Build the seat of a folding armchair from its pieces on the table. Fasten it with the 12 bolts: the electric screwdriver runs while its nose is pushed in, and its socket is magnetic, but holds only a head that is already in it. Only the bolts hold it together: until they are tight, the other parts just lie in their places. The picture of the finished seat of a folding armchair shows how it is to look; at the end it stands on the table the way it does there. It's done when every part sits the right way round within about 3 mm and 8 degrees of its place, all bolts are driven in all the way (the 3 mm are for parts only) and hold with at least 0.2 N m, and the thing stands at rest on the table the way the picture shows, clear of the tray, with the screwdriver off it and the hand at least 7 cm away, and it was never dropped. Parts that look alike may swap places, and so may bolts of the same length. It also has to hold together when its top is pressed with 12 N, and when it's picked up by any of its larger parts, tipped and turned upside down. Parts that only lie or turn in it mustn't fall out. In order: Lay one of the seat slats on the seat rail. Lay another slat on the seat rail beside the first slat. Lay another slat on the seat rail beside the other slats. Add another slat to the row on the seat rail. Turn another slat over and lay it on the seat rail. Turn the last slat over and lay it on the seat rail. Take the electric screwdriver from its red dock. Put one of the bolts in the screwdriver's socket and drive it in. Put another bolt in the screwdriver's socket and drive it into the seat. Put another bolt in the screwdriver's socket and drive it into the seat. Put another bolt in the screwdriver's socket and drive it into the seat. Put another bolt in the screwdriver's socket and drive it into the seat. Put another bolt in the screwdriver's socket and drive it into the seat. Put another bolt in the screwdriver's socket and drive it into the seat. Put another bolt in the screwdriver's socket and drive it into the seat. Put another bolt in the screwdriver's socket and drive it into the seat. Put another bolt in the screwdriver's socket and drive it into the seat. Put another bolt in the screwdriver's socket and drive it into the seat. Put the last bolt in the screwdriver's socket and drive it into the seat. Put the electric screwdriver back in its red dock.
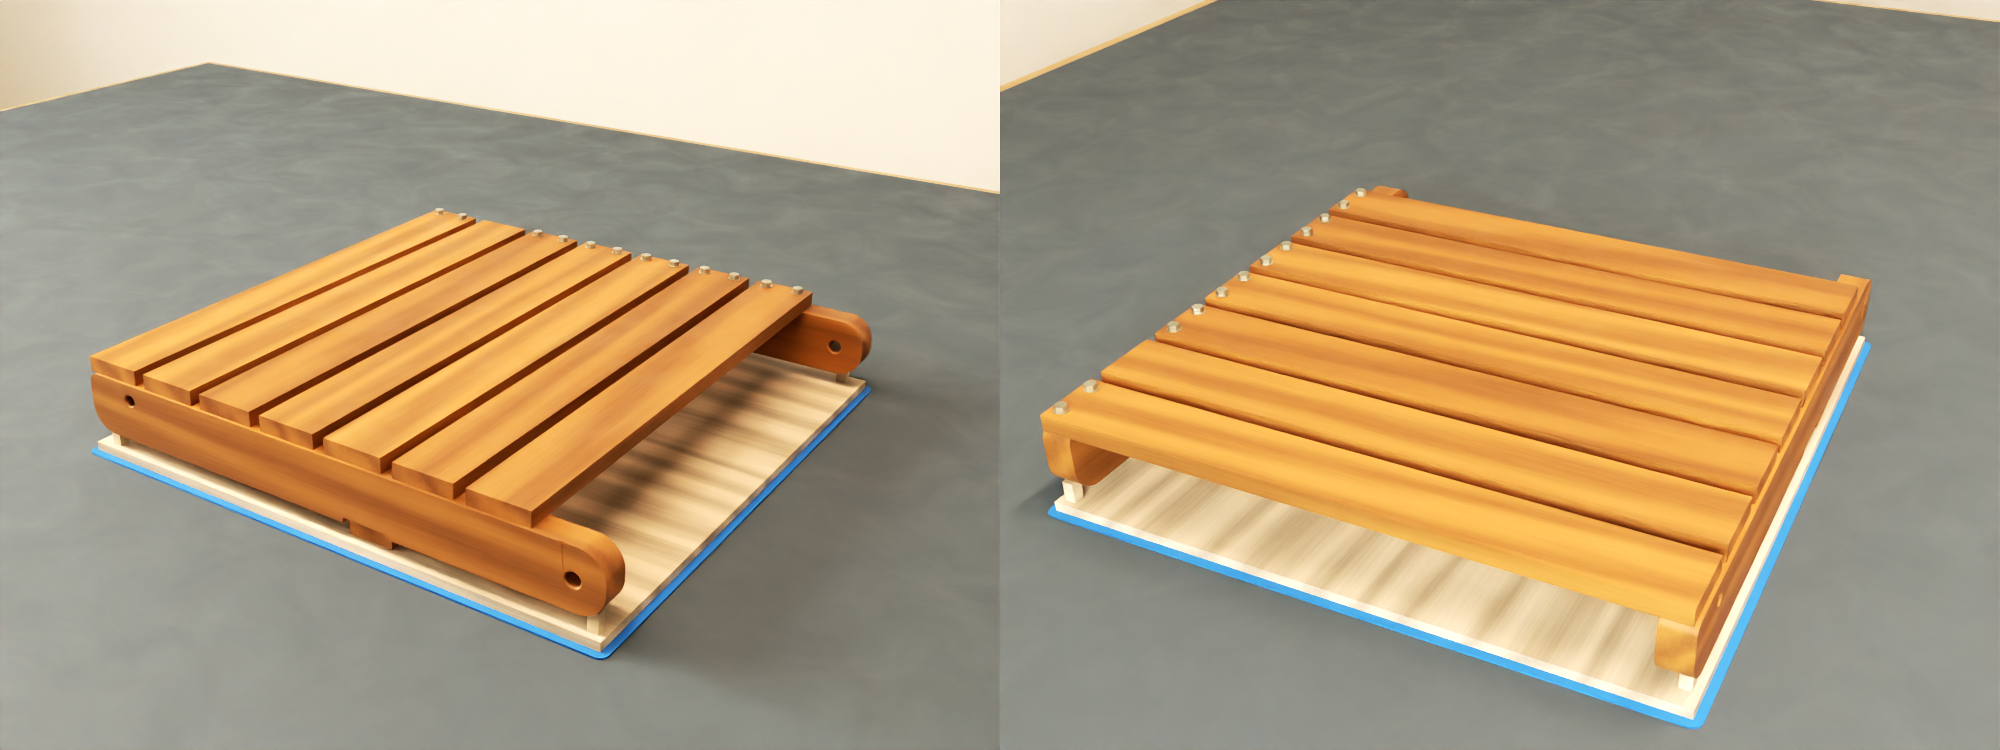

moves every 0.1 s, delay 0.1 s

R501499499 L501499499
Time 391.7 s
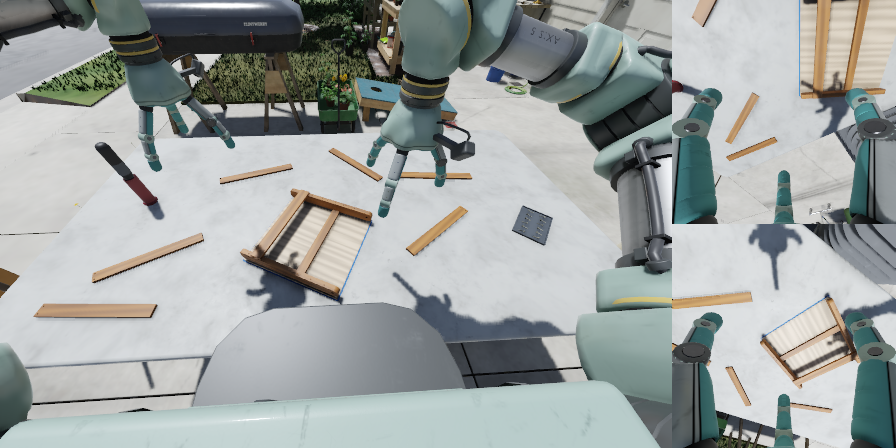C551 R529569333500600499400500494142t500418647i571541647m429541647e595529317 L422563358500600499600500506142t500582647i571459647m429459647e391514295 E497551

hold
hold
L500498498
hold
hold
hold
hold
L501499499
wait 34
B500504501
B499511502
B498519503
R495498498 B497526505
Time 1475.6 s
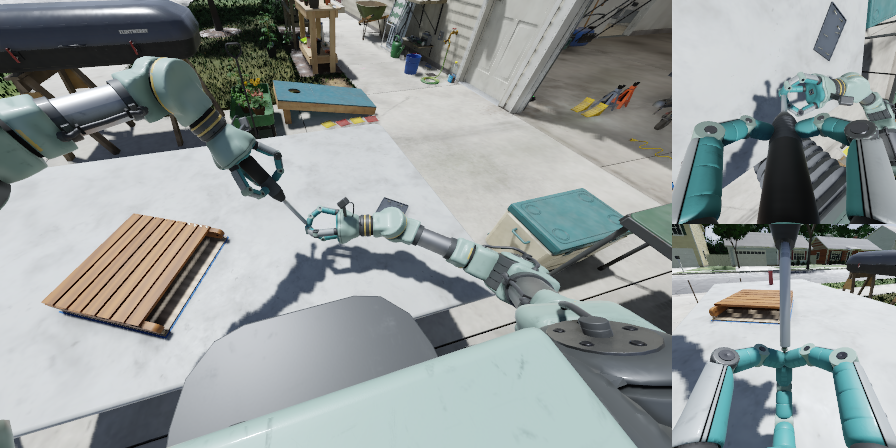C551 R480621348401514508514550586000t500493633i507504633m494504632e595609303 L461585349549587497579457544028t500522633i516489632m479489632e393535292 E485550

L505497498501500503500
L506495497501500504500
L509493497501500507500
L511492497501500509500
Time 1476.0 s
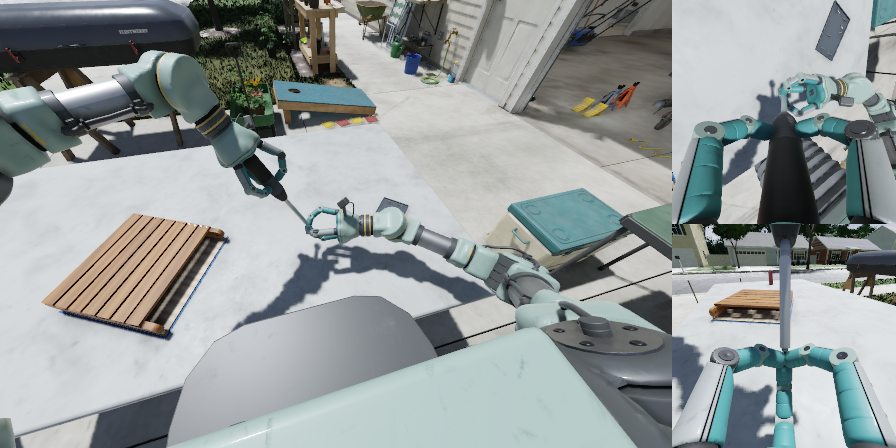C551 R480621348401514508514550586000t500493633i507504632m494504632e595609303 L463584349546589498580460544028t500522633i516489632m479489632e395533293 E485550

Ri495497497 L514492497501500511500
L515493497501500512500
L517494498501500513500
L516494498501500513500
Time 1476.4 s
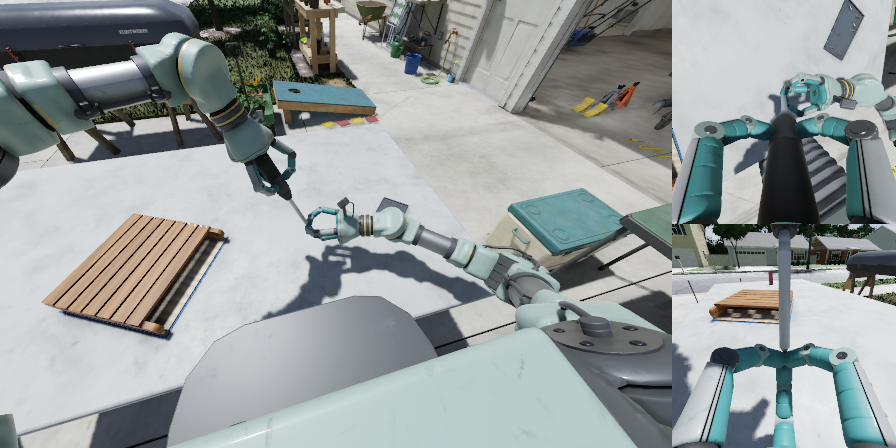C551 R479621348401514508514550586000t500493633i507504633m494504632e595609303 L467582348533594498585470544028t500522633i516489632m479489632e402527296 E485550

L515495498501500512500
L512496497501500511500
L509497498501500508500
L506498498501500505500t500483487
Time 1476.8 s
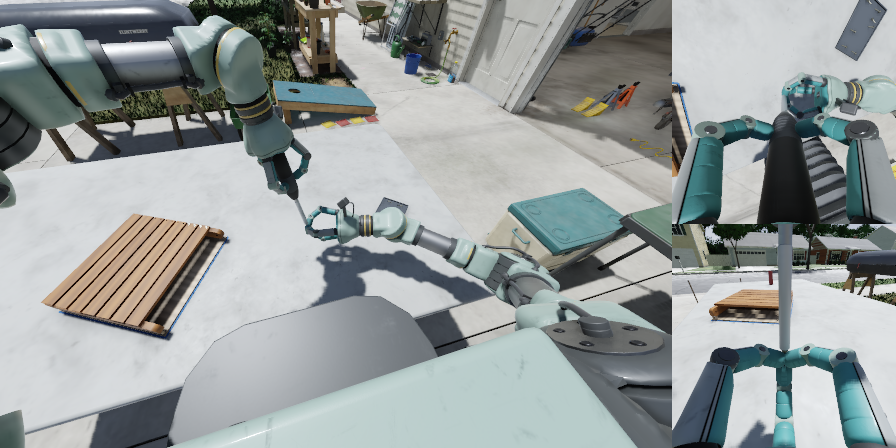C551 R479621348401513508514550585000t500493633i506504633m494504632e595609303 L473581348518598499589484543028t500522633i516489632m479489632e412520299 E485550

L502498499
hold
hold
hold
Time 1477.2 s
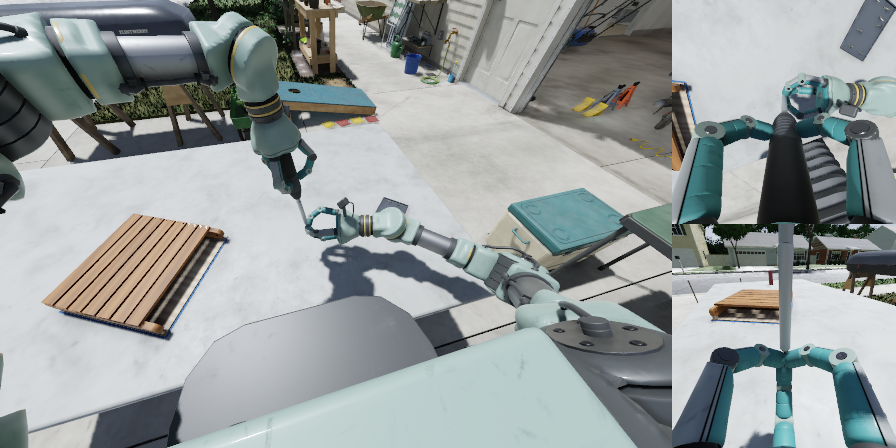C551 R479621348401514508514550585000t500493633i506504633m493504632e595609303 L474581348513599500589488543028t500522633i516489632m478489632e416518300 E485550

hold
hold
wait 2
L500498499500500501500
L502498502497498502500
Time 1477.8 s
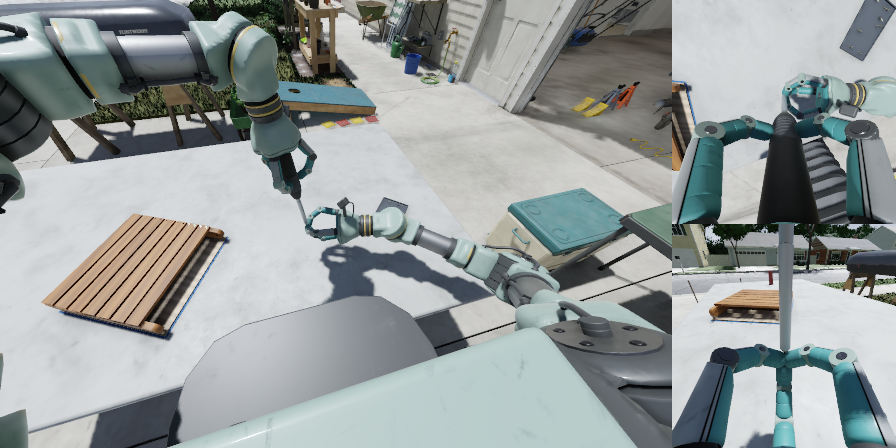C551 R479621348401513508514550586000t500493633i506504633m493504632e595609303 L474581348513599500589488543028t500522633i516489632m478489632e416518300 E485550

L504498507493495504500
L509498508492493507500
R500498499 L513498507493491510500
Rt500504497 L516497500499490513500
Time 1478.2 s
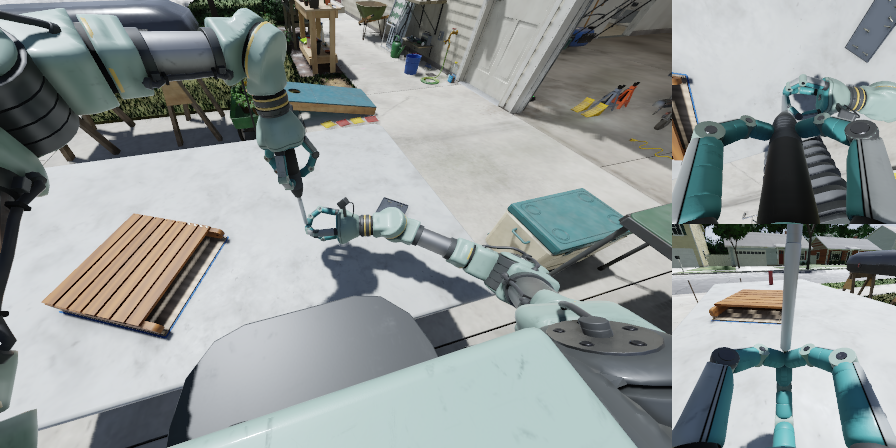C551 R479621348401514508514550585000t500493633i506504633m493504632e595609303 L476581351509599493587496549028t500522633i516489632m479489632e424518303 E485550

L516498493504488514500
L512498485510488511500
L506498480514488506500
L496497479515487498500
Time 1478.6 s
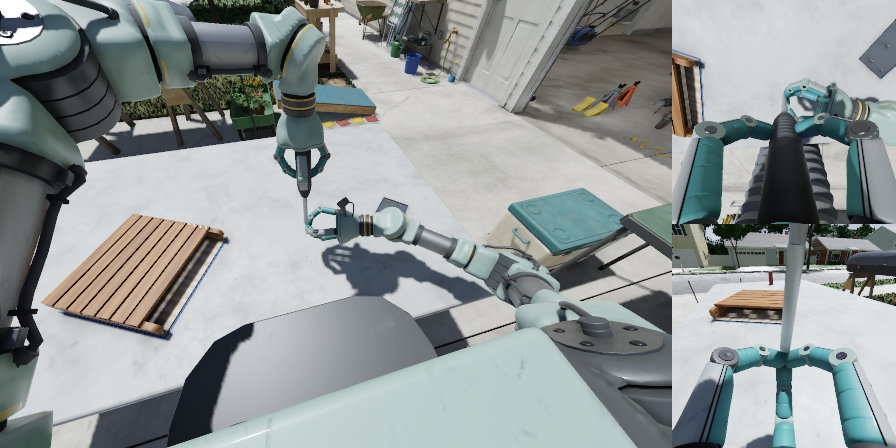C551 R479621348401513508514550586000t500493633i506504633m494504632e595609303 L482581349493600496579508561028t500522633i516489632m479489632e435514303 E485550

L487498483513487491500m518512488
L481498491507487486500
L480498499499487485500
L484498509492487487500
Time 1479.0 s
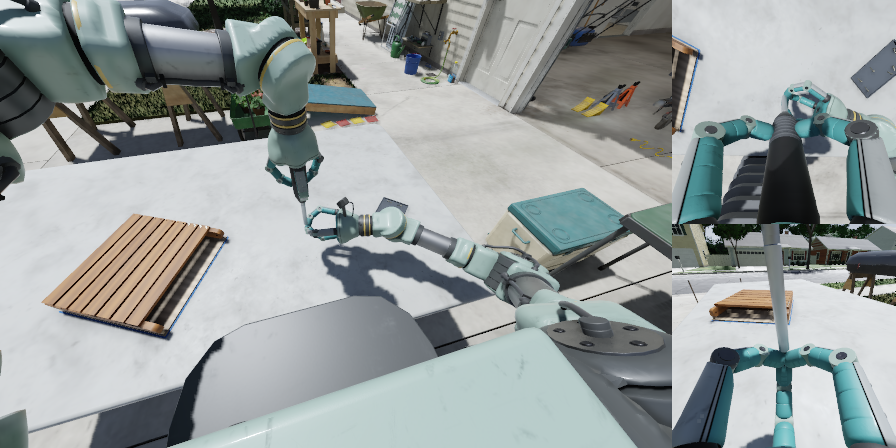C551 R479621348401514508514550586000t500493633i506504633m494504632e595609303 L479581344500599511567492574028t500522633i516489632m478489632e420512299 E485550

L491498516487488492500
L501498518485488500500
L510498516487488507500
L518497507493487513500
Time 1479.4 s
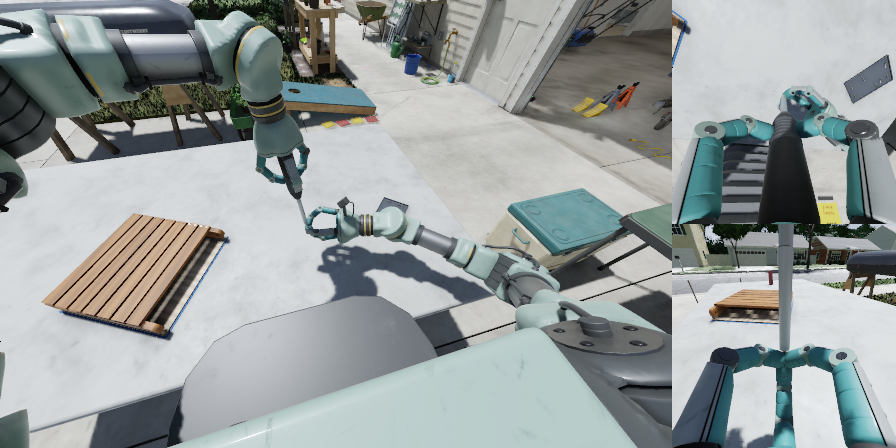C551 R480621348401514508514550586000t500493633i506504633m494504632e596609303 L475581349510599498553496585028t500522633i516489632m479489632e420518301 E485550

L521496498500488515500m517512488
L517496488507488513500
L510497481513487509500i483513487
L499498478515487502500
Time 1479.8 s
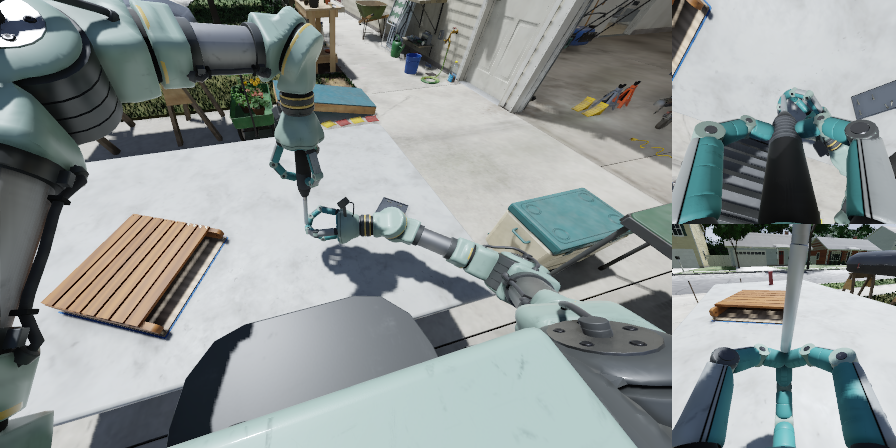C551 R479621348401513508514550585000t500493633i506504633m494504632e595609302 L482581350493600494538508592028t500522633i516489632m479489632e435514303 E485550

Ri495496495m506497496 L490499479515487494500
Ri496496496m505497497 L483499486509487488500
L480499495503487484500i484513487
Ri495496496 L486498506495487488500t500484488
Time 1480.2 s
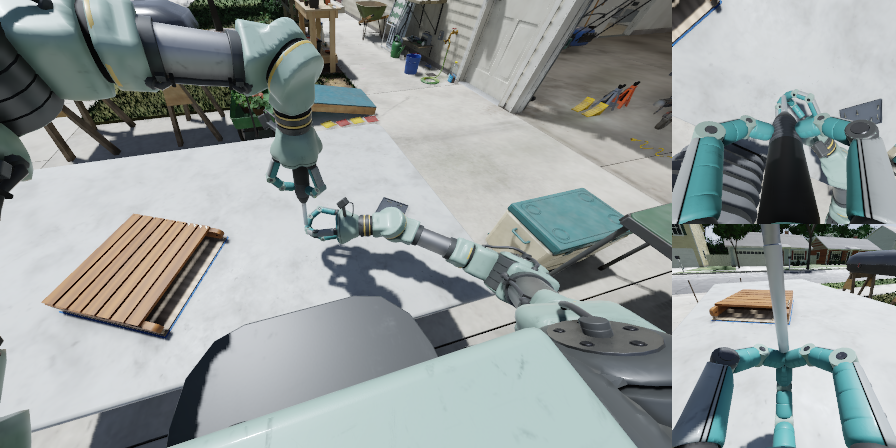C551 R479621348401514508514550586000t500493633i506504633m494504632e595609303 L480581344497599511521490597028t500522633i516489632m478489632e423512300 E485550

L495498513490488495500
L505497511491489502500
L509496504495489506500
L507495499499492505500
